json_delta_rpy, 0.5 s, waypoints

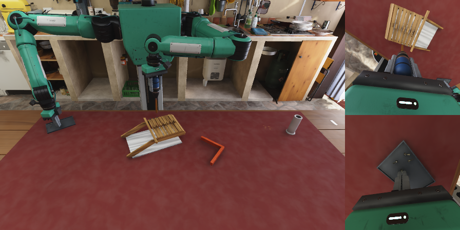R 234 -600 15, 0 1 -100, -98 21 1, 1. L 400 -41 271, 0 -1 -100, 29 -96 1, 36. Base. Camera 1194 -165 700, -77 21 -60, 25 97 1

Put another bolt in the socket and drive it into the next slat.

{"right": {"position": {"x": -0.7, "y": 0.6, "z": 7.3}, "rotation": {"roll": 0.0, "pitch": 0.0, "yaw": 0.5}, "grip": 0.00}, "left": {"position": {"x": -8.7, "y": -7.1, "z": 4.2}, "rotation": {"roll": 0.0, "pitch": 0.1, "yaw": 0.0}, "grip": 0.00}}
